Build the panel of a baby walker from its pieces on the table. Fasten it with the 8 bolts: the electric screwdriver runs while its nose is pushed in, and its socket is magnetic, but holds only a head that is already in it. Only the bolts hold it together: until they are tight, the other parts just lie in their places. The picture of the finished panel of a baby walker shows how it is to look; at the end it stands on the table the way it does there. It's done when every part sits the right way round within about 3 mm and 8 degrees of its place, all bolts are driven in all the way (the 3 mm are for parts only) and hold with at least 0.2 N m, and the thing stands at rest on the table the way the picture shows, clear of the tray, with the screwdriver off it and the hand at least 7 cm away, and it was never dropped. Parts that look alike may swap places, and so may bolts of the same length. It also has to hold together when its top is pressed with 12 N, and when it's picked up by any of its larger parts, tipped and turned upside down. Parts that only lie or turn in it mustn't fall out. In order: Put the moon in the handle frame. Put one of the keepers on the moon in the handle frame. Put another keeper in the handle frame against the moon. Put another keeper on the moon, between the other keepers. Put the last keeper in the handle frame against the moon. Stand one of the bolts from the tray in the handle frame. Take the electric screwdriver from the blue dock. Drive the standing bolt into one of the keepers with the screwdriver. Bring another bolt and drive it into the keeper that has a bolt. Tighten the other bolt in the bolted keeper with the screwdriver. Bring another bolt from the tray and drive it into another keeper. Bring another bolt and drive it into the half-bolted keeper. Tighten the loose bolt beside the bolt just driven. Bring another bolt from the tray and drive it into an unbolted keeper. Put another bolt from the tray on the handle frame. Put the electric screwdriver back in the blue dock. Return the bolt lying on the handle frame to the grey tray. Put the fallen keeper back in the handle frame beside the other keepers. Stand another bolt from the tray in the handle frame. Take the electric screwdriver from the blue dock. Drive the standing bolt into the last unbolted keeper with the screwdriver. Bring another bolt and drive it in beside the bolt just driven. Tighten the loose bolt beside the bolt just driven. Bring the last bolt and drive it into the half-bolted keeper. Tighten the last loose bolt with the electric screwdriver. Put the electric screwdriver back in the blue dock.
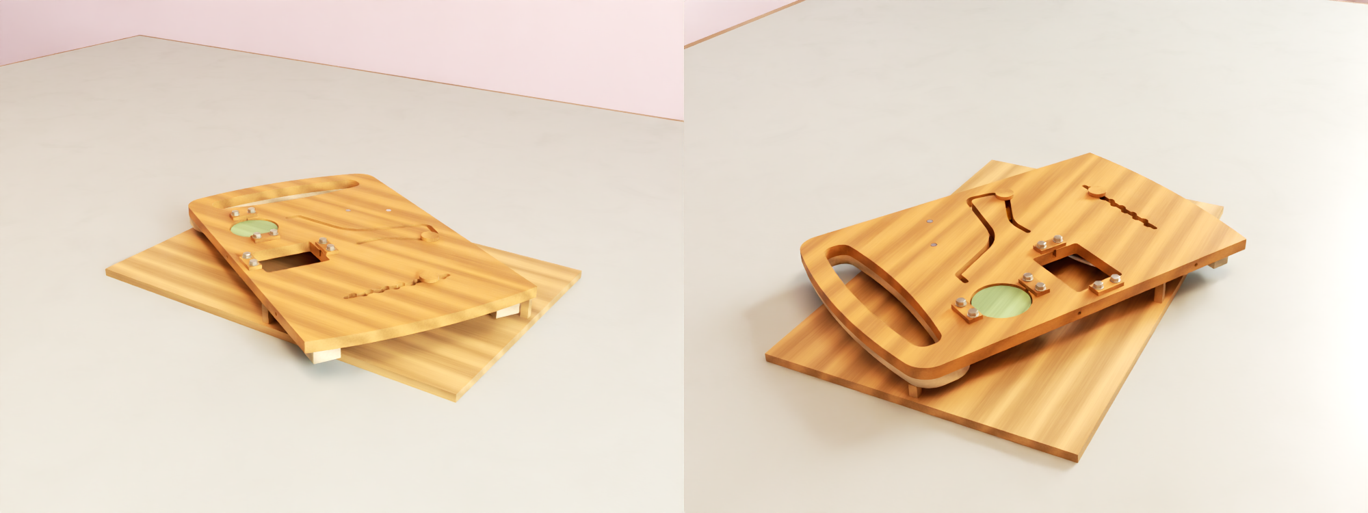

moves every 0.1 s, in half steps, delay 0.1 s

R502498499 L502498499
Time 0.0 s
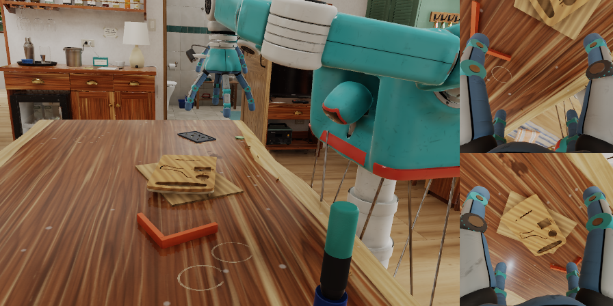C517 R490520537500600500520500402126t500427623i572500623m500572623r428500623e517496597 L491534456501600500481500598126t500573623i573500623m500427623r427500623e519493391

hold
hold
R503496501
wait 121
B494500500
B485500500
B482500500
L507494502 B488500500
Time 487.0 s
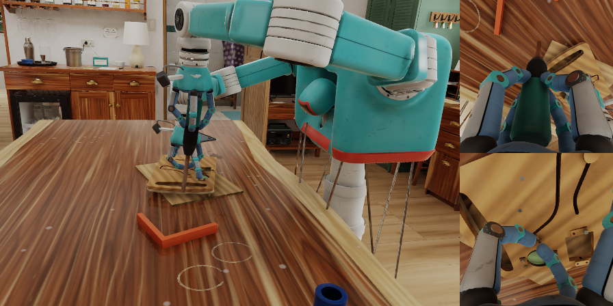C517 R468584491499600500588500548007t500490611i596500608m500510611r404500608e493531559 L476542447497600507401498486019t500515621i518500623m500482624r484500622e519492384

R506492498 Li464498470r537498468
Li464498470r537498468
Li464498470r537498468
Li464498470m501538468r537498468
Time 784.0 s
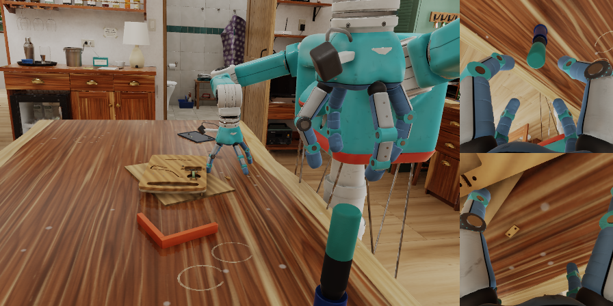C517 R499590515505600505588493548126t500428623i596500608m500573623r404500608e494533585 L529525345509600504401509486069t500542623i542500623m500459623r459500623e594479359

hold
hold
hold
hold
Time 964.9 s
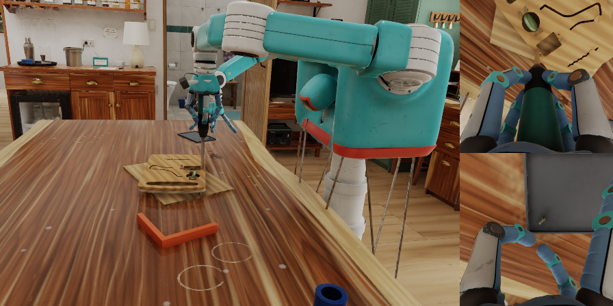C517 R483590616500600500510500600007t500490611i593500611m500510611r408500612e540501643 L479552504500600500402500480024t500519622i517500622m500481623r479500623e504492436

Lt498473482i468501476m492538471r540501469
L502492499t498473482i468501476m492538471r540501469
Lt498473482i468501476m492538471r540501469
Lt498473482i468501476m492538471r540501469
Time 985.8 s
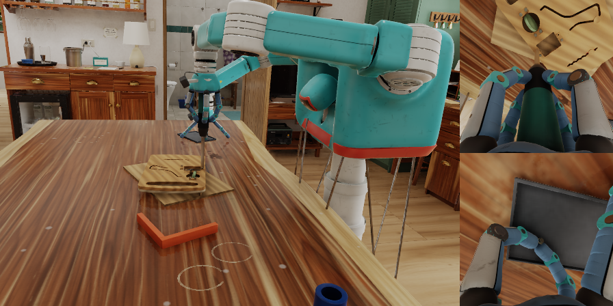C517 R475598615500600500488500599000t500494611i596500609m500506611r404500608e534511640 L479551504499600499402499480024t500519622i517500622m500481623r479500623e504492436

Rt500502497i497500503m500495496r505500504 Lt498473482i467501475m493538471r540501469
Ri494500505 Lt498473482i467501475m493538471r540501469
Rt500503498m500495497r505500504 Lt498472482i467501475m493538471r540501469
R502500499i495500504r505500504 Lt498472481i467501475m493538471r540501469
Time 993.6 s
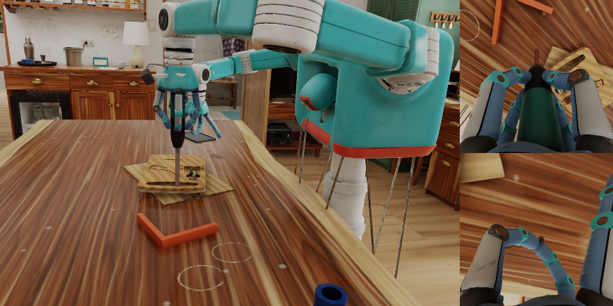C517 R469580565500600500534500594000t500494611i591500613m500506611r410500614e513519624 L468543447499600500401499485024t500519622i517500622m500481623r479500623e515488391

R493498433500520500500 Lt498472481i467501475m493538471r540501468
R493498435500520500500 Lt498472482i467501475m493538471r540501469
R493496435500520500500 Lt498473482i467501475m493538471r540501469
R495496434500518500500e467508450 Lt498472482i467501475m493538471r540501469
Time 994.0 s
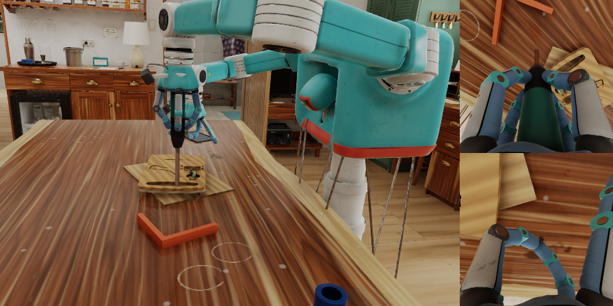C517 R467580550500600500548500588000t500494611i591500613m500506611r410500614e505523614 L468543447499600500401499485024t500519622i517500622m500481623r479500623e515488391

R495496432499518503500 Lt498472482i467501475m493538471r540501469
R495498432499520503500 Lt498472482i467501475m493538471r540501469
R493496435500520500500 L502492499t498472482i467501475m493538471r540501469
R494496437500520500500 Lt498472482i467501475m493538471r540501469
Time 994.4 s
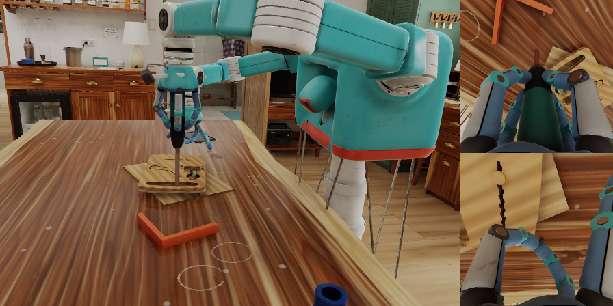C517 R465580535500600500561500580000t500494611i591500613m500506611r410500614e498525602 L468543447499600500401499485024t500519622i517500622m500481623r479500623e515489391

R493494435500520500500 Lt498472482i467501475m493538471r540501469
R495496432500518500500 Lt498472482i467501475m493538471r540501469
R495498434501518502500 Lt498472482i467501475m493538471r540501469
R496500436501518502500 Lt498472482i467501475m493538471r540501469
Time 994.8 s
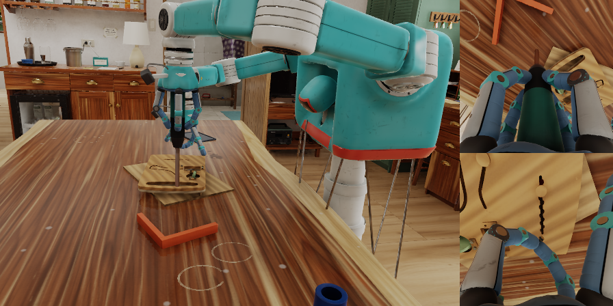C517 R463580521500600500571500570000t500494611i591500613m500506611r410500614e494526588 L468543447499600500401499485024t500519622i517500622m500481623r479500623e515489391

R496502436498518501500 Lt498472482i467501475m493538471r540501469
R494508437498516501500 Lt498472482i467501475m493538471r540501469
R493510439500514500500 Lt498472482i467501475m493538471r540501469
R494512443500510500500 Lt498472482i467501475m493538471r540501469
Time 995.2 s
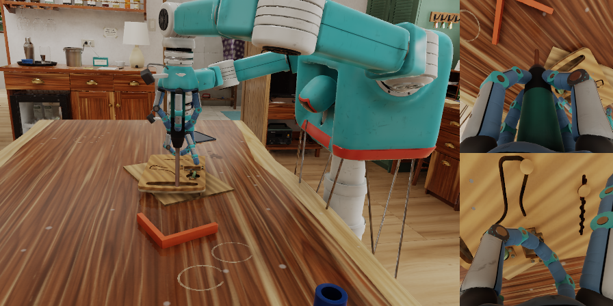C517 R462582507500600500580500560000t500494611i591500613m500506611r410500614e492527574 L468543447499600500401499485024t500519622i517500622m500481623r479500623e515489391

R496512451499508503500 Lt498472482i467501475m493538471r540501469
R499510458499508503500 Lt498472482i467501475m493538471r540501469
R501508466500506500500 Lt498472482i467501475m493538471r540501469
R501506472500504500500 Lt498472482i467501475m493538471r540501469
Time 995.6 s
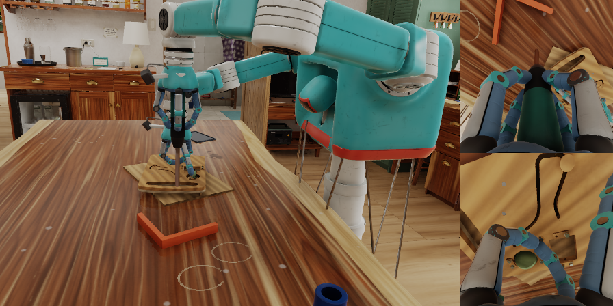C517 R461585496500600500584500555000t500494611i591500613m500506611r410500614e492528562 L468543447499600500401499485024t500519622i517500622m500481623r479500623e515489391

R500502481 Lt498472482i467501475m493538471r540501469
R500500487 Lt498472482i467501475m493538471r540501469
R500498494500502500500 Lt498472482i467501475m493538471r540501469
Lt498472482i467501475m493538471r540501469
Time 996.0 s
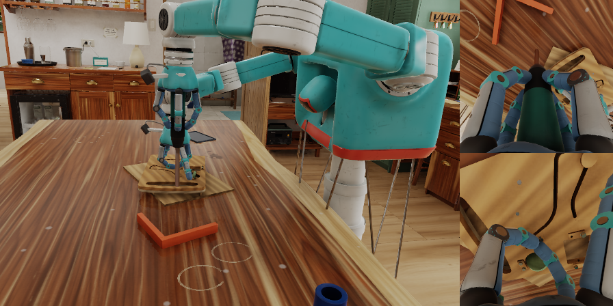C517 R460586492500600500585500553000t500494611i591500613m500506611r410500614e493528557 L468543447499600500401499485024t500519622i517500622m500481623r479500623e515489391

Lt498472482i467501475m493538471r540501469
Lt498472482i467501475m493538471r540501469
R503498501m500498498 Lt498472482i467501475m493538471r540501469
Lt498472482i467501475m493538471r540501469
Lt498472482i467501475m493538471r540501469
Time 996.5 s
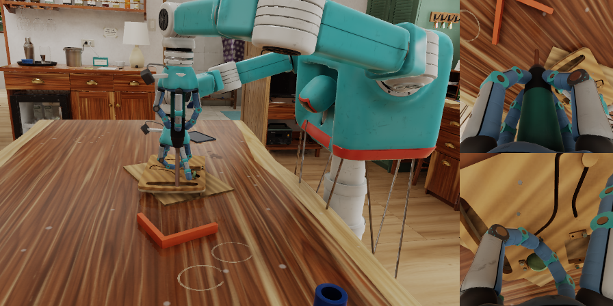C517 R460586492500600500585500553000t500494611i591500613m500506611r410500614e493528557 L468543447499600500401499485024t500519622i517500622m500481623r479500623e515489391

Lt498472482i467501475m493538471r540501469
Lt498472482i467501475m493538471r540501469
Lt498472482i467501475m493538471r540501469
Lt498472482i467501475m493538471r540501469
Lt498472482i467501475m493538471r540501469
Lt498472482i467501475m493538471r540501469
Rm500498499 Lt498472482i467501475m493538471r540501469
Lt498472482i467501475m493538471r540501469
Lt498472482i467501475m493538471r540501469
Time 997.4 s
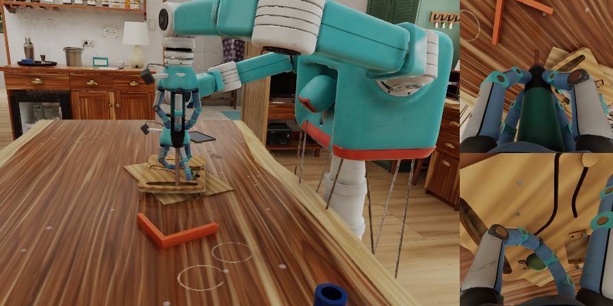C517 R460586492500600500585500553000t500494611i591500613m500506611r410500614e493528557 L468543447499600500401499485024t500519622i517500622m500481623r479500623e515489391

R502500499 Lt498472482i467501475m493538471r540501469
R501504497 Lt498472482i467501475m493538471r540501469
R501508497 Lt498472482i467501475m493538471r540501469
R502506499 Lt498472482i466501475m493538471r540501469
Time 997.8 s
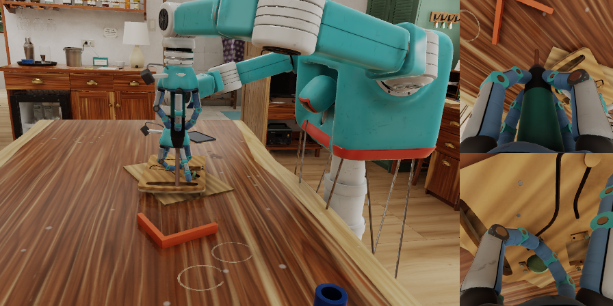C517 R460587492500600500585500553000t500494611i591500613m500506611r410500614e493528556 L468543447499600500401499485024t500519622i517500622m500481623r479500623e515489391

R502504499 Lt498472482i466501475m493538471r540501469
R502502499 Lt498472482i466501475m493538471r540501469
R503502501 Lt498472482i466501475m493538471r540501469
Lt498472482i466501475m493538471r540501469
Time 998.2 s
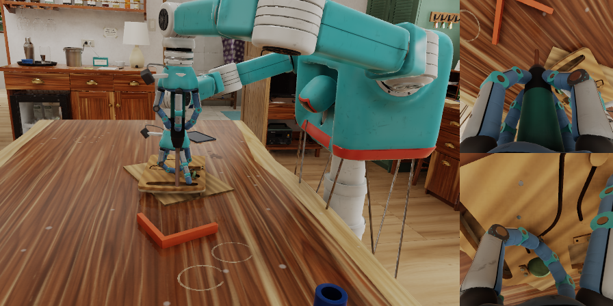C517 R460589492500600500585500553000t500494611i591500613m500506611r410500614e493529556 L468543447499600500401499485024t500519622i517500622m500481623r479500623e515489391

Lt498472482i466501475m493538471r540501469
R502496499 Lt498472482i466501475m493538471r540501469
Lt498472482i466501475m493538471r540501469
Lt498472482i466501475m493538471r540501469
Lt498472482i466501475m493538471r540501469
Lt498472482i466501475m493538471r540501469
Lt498472482i466501475m493538471r540501469
Lt498472482i466501475m493538471r540501469
Rt500501500 Lt498472482i466501475m493538471r540501469
Rt500501500i501500500m500499500 Lt498472482i466501475m493538471r540501469
Rt500499500m500501500 Lt498472482i466501475m493538471r540501469
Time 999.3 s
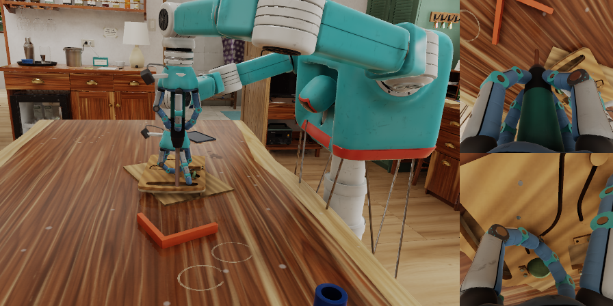C517 R461589492500600500585500553000t500494611i591500613m500506611r410500614e493529556 L468543447499600500401499485024t500519622i517500622m500481623r479500623e515489391

Rt500497500m500503500 Lt498472482i466501475m493538471r540501469
Ri500500501 Lt498472482i466501475m493538471r540501469
Ri502500498r497500498 Lt498472482i466501475m493538471r540501469
Ri503500497r495500496 Lt498472482i466501475m493538471r540501469
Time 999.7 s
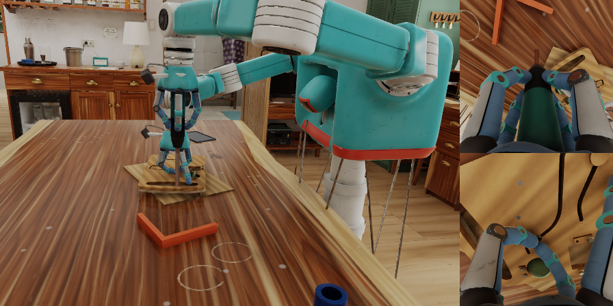C517 R461589492500600500585500553002t500492611i592500613m500508611r410500614e493529556 L468543447499600500401499485024t500519622i517500622m500481623r479500623e515489391

Ri504500497r495500496 Lt498472482i466501475m493538471r540501469
Ri506500495r497500497 Lt498472482i466501475m493538471r540501469
Rr497500497 Lt498472482i466501475m493538471r540501469
Ri503500497 Lt498472482i466501475m493538471r540501469
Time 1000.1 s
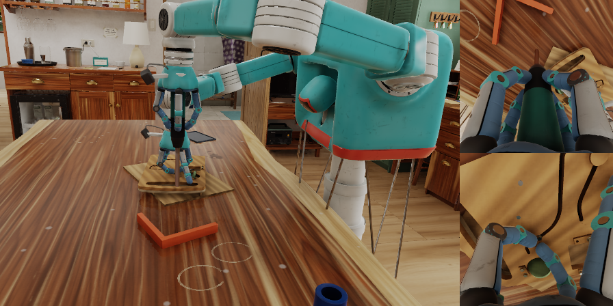C517 R461589492500600500585500553003t500492611i593500612m500509611r406500611e493529556 L468543447499600500401499485024t500519622i517500622m500481623r479500623e515489391

Rr498500498 Lt498472482i466501475m494538471r540501469
Ri501500499 Lt498472482i466501475m494538471r540501469
Lt498472482i466501475m494538471r540501469
Rr498500498 Lt498472482i466501475m494538471r540501469
Lt498472482i466501475m494538471r540501469
Rr498500498 Lt498472482i466501475m494538471r540501469
Rr496500496 Lt498472482i466501475m494538471r540501469
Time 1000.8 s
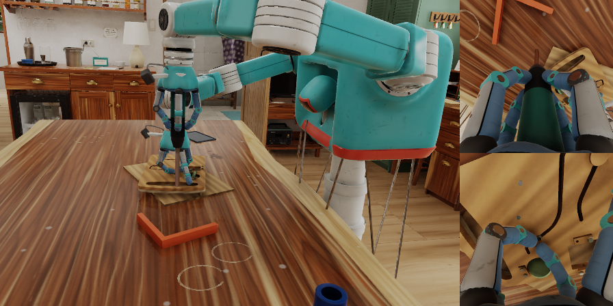C517 R461589492500600500585500553003t500492611i597500608m500509611r408500612e493529556 L468543447499600500401499485024t500519622i517500622m500481623r479500623e515489391

Lt498472482i466501475m494538471r540501469
Lt498472482i466501475m494538471r540501469
Lt498472482i466501475m494538471r540501469
Lt498472482i466501475m494538471r540501469
Lt498472482i466501475m494538471r540501469
Lt498472482i466501475m494538471r540501469
Lt498472482i466501475m494538471r540501469
Lt498472482i466501475m494538471r540501469
Lt498472482i466501475m494538471r540501469
Lt498472482i466501475m494538471r540501469
Lt498472482i466501475m494538471r540501469
Lt498472482i466501475m494538471r540501469
Lt499472482i466501475m494538471r540501469
Lt499472482i466501475m494538471r540501469
Lt499472482i466501475m494538471r540501469
Lt499472482i466501475m494538471r540501469
Lt499472482i466501475m494538471r540501469
Lt499472482i466501475m494538471r540501469
Lt499472482i466501475m494538471r540501469
Lt499472482i466501475m494538471r540501469
Lt499472482i466501475m494538471r540501469
Lt499472482i466501475m494538471r540501469
Lt499472482i466501475m494538471r540501469
Lt499472482i466501475m494538471r540501469
Lt499472482i466501475m494538471r540501469
Lt499472482i466501475m494538471r540501469
Lt499472482i466501475m494538471r540501469
R501492504t500496500m500504500 L502494506t499472482i466501475m494538471r540501469
R503474509 L497494524t499472482i466501475m494538471r540501469
R508460525t500495500m500505500 L492494547t499472482i466501475m494538471r540501469
R514460556t500489500m500511500 L490496573t499472482i466501475m494538471r540501469
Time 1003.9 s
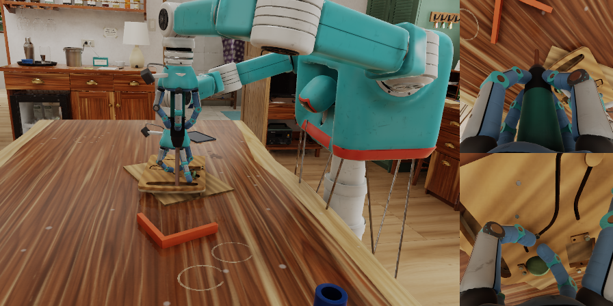C517 R461586493500600500585500553010t500488611i597500608m500512611r408500612e492527560 L467543450499600500401499485024t500519622i517500622m500481623r479500623e513489395

R519464582t500495500m500505500 L489496588t499472482i466501475m494538471r540501469
R522466594t500489501m500511500 L490492596500500500500t499472482i466501475m494538471r540501469
R524468593m500509500 L492492595t499472482i466501475m494538471r540501469
R524466591t500493500e514496592 L491498594t499472482i466501475m494538471r540501469
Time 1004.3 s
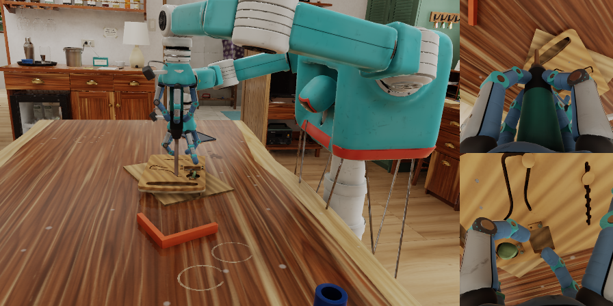C517 R464579508499600500585500553025t500480612i597500608m500519611r408500612e492526575 L465543467499600500401499485024t500519622i517500622m500481623r479500623e508489408

R522468592 L490502590t499472482i466501475m494538471r540501469
R522470594t500499499 L489504582t499472482i466501475m494538471r540501469
R524470591 L492506566t499472482i466502475m494538471r540501469
R523470589 L495506544t499472481i466502474m494538471r540501468
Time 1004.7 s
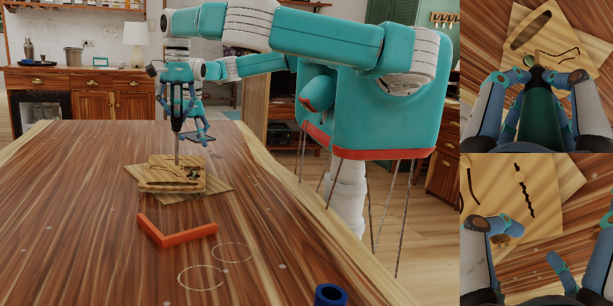C517 R469573529499600500585501553039t500473611i597500608m500526611r408500612e496524596 L462544486500600500401499485024t500519622i517500622m500481623r479500623e504490427

R523470587 L497502524t499472481i466502474m494538471r540501468
R521470590 Lt499472481i466502474m494538471r540501469
R520472592 Lt499472481i466502474m494538471r540501469
R518472593 Lt499472482i466502475m494538471r540501469
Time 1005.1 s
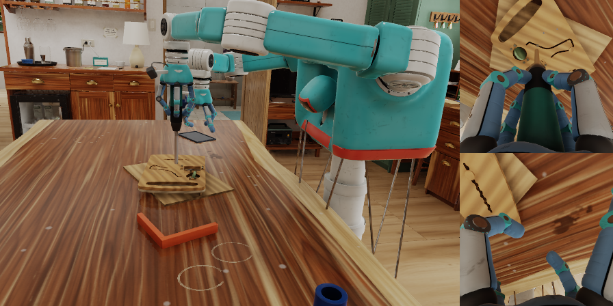C517 R473567549500600500585500553040t500473611i597500608m500527611r408500612e504519614 L461545493499600500401499485024t500519622i517500622m500481623r479500623e504491434

R518470593 Lt499472482i466502475m494538471r540501469
R521468596 Lt499472481i466502474m494538471r540501468
R524470591 Lt499472481i466502474m494538471r540501468
R521472584 Lt499472481i466502474m494538471r540501469
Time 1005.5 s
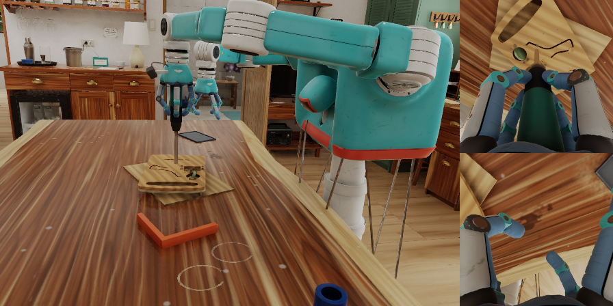C517 R477561569500600500585500553040t500473611i597500608m500527611r408500612e517511630 L461545493499600500401499485024t500519622i517500622m500481623r479500623e504491434

R518476566 Lt499472481i466502474m494538471r540501469
R511482545 Lt499472482i466502474m494538471r540501469
R506488525 Lt499472482i466502474m494538471r540501469
R504494511 Lt499472481i466502474m494538471r540501468
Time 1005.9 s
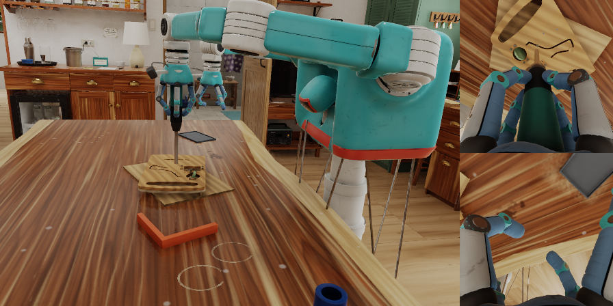C517 R481557584500600500585500553040t500473611i597500608m500527611r408500612e529503638 L461545493499600500401499485024t500519622i517500622m500481623r479500623e504491434

Lt499472481i466502474m494538471r540501468
Lt499472481i466502474m494538471r540501469
Lt499472482i466502474m494538471r540501469
Lt499472482i466502474m494538471r540501469
Lt499472481i466502474m494538471r540501468
Lt499472481i466502474m494538471r540501468
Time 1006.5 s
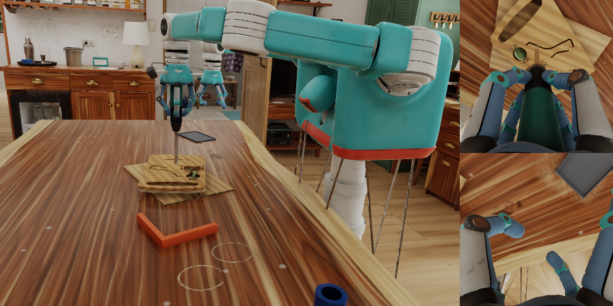C517 R481556586500600500585500553040t500473611i597500608m500527611r408500612e530502639 L461545493499600500401499485024t500519622i517500622m500481623r479500623e504491434

Lt499472481i466502474m494538471r540501469
Lt499472482i466502474m494538471r540501469
Lt499472482i466502474m494538471r540501469
Lt499472481i466502474m494538471r540501468
Lt499472481i466502474m494538471r540501468
Lt499472482i466502474m494538471r540501469
Lt499472482i466502474m494538471r540501469
Lt499472482i466502474m494538471r540501469
Lt499472481i466502474m494538471r540501468
Lt499472481i466502474m494538471r540501468
Lt499472482i466502474m494538471r540501469
Lt499472482i466502474m494538471r540501469
Lt499472482i466502474m494538471r540501469
Lt499472481i466502474m494538471r540501468
Lt499472481i466502474m494538471r540501468
Lt499472482i466502474m494538471r540501469
Lt499472482i466502474m494538471r540501469
Lt499472482i466502474m494538471r540501469
Lt499472482i466502474m494538471r540501469
Lt499472482i466502474m494538471r540501469
Lt499472482i466502474m494538471r540501469
L500498500t499472482i466502474m494538471r540501469
L499504498t499472482i466502474m494538471r540501469
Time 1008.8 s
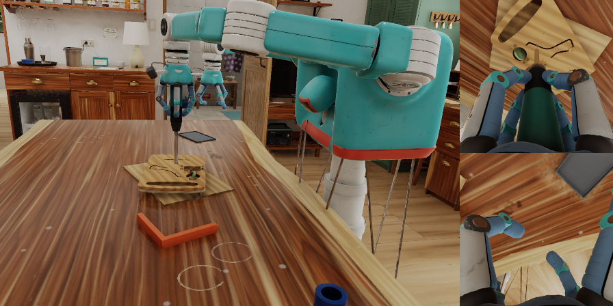C517 R481556586500600500585500553040t500473611i597500608m500527611r408500612e530502639 L461545493499600500401499485024t500519622i517500622m500481623r479500623e504491434

L499512496t499472482i466502474m494538471r540501469
L497516497t499472482i466502474m494538471r540501469
L497516499t499472482i466502474m494538471r540501469
L500514500t499472482i466502474m494538471r540501469
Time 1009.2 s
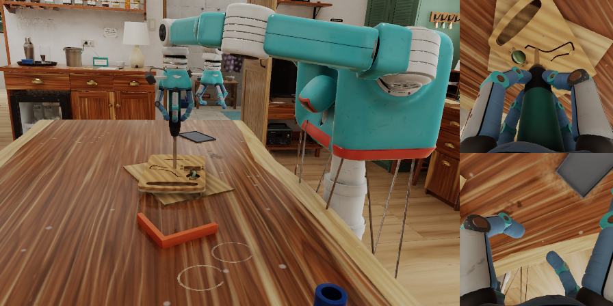C517 R481556585500600500585500553040t500473611i597500608m500527611r408500612e530502639 L460549492499600500401499485024t500519622i517500622m500481623r479500623e503493434

L500508500t499472482i466502474m494538471r540501469
L502502499t499472482i466502474m494538471r540501469
L502500499t499472482i466502474m494538471r540501469
L502500499t499472482i466502474m494538471r540501469
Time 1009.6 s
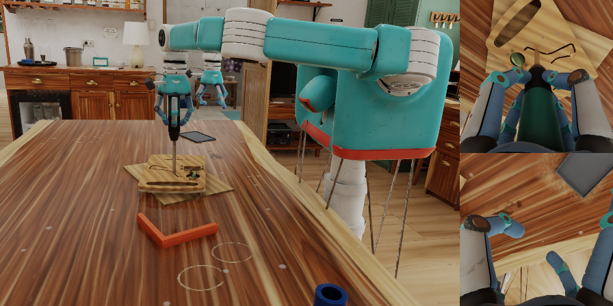C517 R481556586500600500585500553040t500473611i597500608m500527611r408500612e530502639 L460552492499600500401499485024t500519622i517500622m500481623r479500623e503495434

L502502499t499472482i466502474m494538471r540501469
L502504499t499472482i466502474m494538471r540501469
L502506499t499472482i466502474m494538471r540501469
L502506499t499472482i466502474m494538471r540501469
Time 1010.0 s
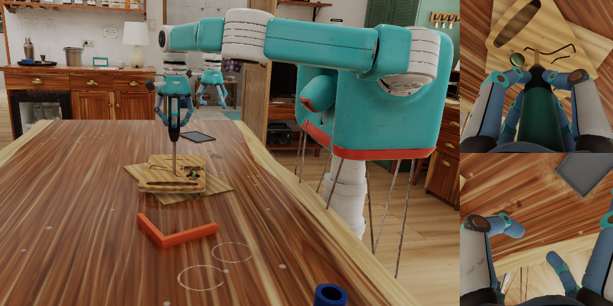C517 R481556586500600500585500553040t500473611i597500608m500527611r408500612e530502639 L460553492499600500401499485024t500519622i517500622m500481623r479500623e503496434

L502506499t499472482i466502474m494538471r540501469
Lt499472481i466502474m494538471r540501469
Lt499472482i466502474m494538471r540501470
L502504499t499473482i466502474m494538471r540501469
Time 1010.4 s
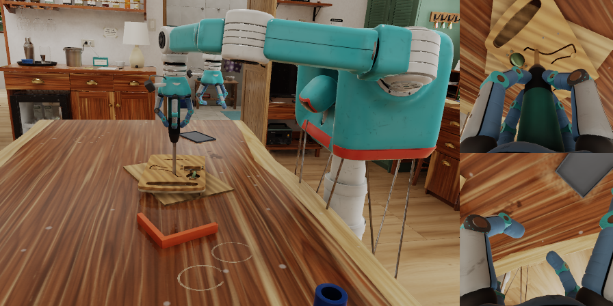C517 R481556586500600500585500553040t500473611i597500608m500527611r408500612e530502639 L460553492499600500401499485024t500518622i517500622m500481623r479500623e503496434

Lt499472482i466502474m494538471r540501469
Lt499472482i466502474m494538471r540501469
Lt499473482i466502474m494538471r540501469
Lt499473482i466502474m494538471r540501469
Lt499472482i466502474m494538471r540501469
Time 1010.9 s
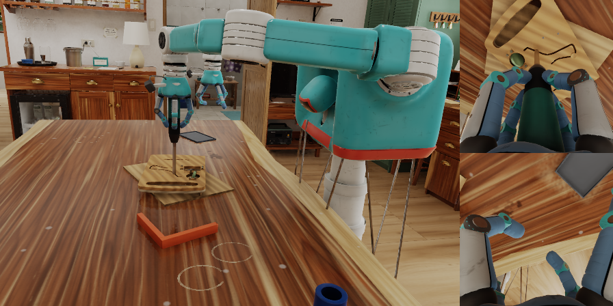C517 R481556586500600500585500553040t500473611i597500608m500527611r408500612e530502639 L460553492499600500401499485024t500519622i517500622m500481623r479500623e503496434

Lt499472482i466502474m494538471r540501469
Lt499472482i466502474m494538471r540501469
L502500499t499473482i466502474m494538471r540501469
L502488499t499473482i466502474m494538471r540501469
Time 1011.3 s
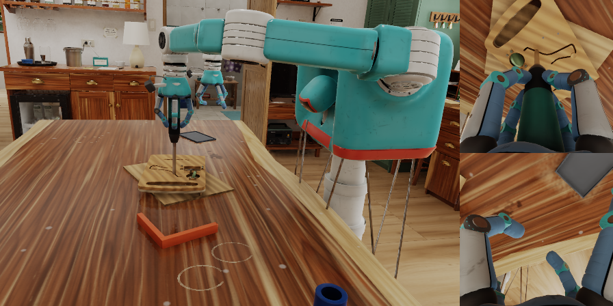C517 R481556586500600500585500553040t500473611i597500608m500527611r408500612e530502639 L460553492499600500401499485024t500518622i517500622m500481623r479500623e503496434

L503472501t499472482i466502474m494538471r540501469
L509462516t499472482i466502474m494538471r540501469
L518460534t499472482i466502474m494538471r540501469
L520472548t499472482i466502474m494538471r540501469
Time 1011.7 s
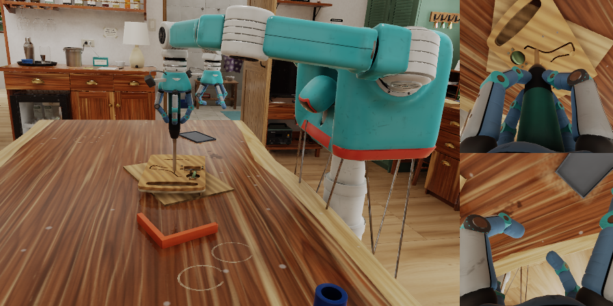C517 R481556585500600500585500553040t500473611i597500608m500527611r408500612e530502639 L460549493499600500401499485024t500519622i517500622m500481623r479500623e503494435

L518486549t499472482i466502474m494538471r540501469
L513500532t499472482i466502474m494538471r540501469
L506508513t499472482i466502474m494538471r540501469
L501506502t499472482i466502474m494538471r540501469
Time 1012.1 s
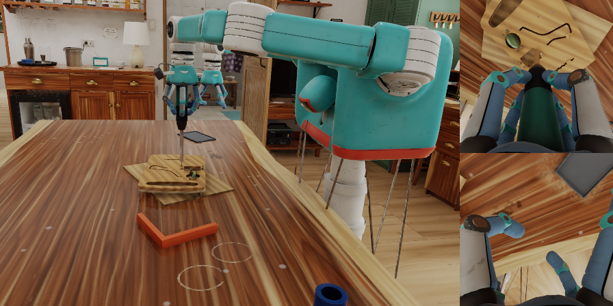C517 R481556586500600500585500553040t500473611i597500608m500527611r408500612e530502639 L464547503499600500401499485024t500519622i517500622m500481623r479500623e504493442

L500502500t499472482i466502474m494538471r540501469
L503500501t499472482i466502474m494538471r540501469
L503498501t499472482i466502474m494538471r540501469
Lt499472482i466502474m494538471r540501469
